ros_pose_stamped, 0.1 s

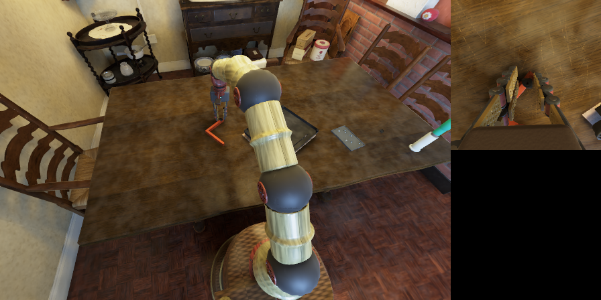R 768 36 800, 0 -1 -100, -27 -96 1, 28. Base. Camera 50 176 1518, 56 -13 -82, -22 -97 0
pose: {position: {x: 0.7684, y: 0.0363, z: 0.8005}, orientation: {x: 0.991, y: -0.135, z: 0.000, w: 0.003}}
gripper: {position: 0.0275}
base: {forward: 0.0000, left: 0.0000, turn_left: 0.000}

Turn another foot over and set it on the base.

pose: {position: {x: 0.7683, y: 0.0364, z: 0.7997}, orientation: {x: 0.991, y: -0.134, z: 0.001, w: 0.003}}
gripper: {position: 0.0115}
